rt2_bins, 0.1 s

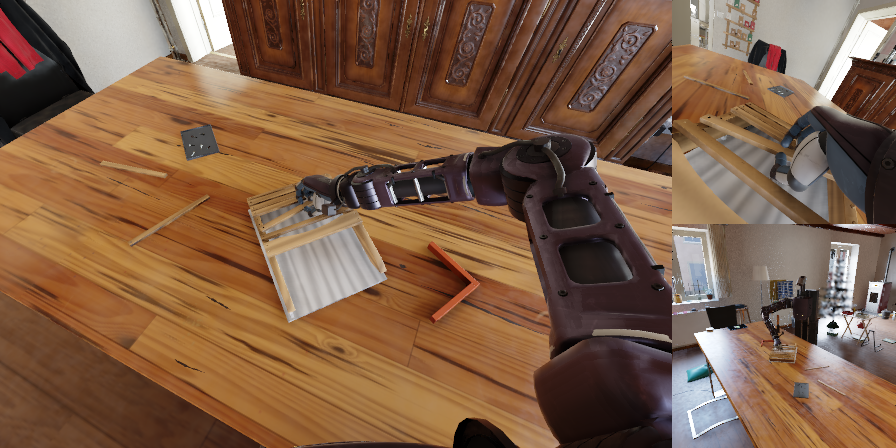R 566 40 67, 0 46 -89, 83 49 25, 3, tips 14 27 90, 15 48 92, 5 37 53, -8 36 47, -18 36 43. Base. Head -4 53. Camera 126 -7 584, 60 -4 -80, -7 -100 0

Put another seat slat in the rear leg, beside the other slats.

0 128 129 126 128 128 128 255 128 128 128 128 128 128 128 128 128 128 128 128 128 128 128 128 128 128 128 128
